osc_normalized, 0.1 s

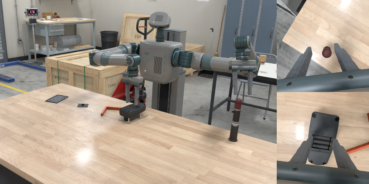R 551 129 111, 0 0 -100, -5 -100 0, 55. L 432 742 275, 26 22 -94, 64 -77 -1, 63. Camera 1917 1129 730, -78 -54 -31, -58 81 3

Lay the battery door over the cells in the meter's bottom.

[0.018, -0.128, 0.010, 0.000, -0.003, 0.193, 0.19, 0.000, 0.000, 0.000, 0.000, 0.000, 0.000, 0.01]
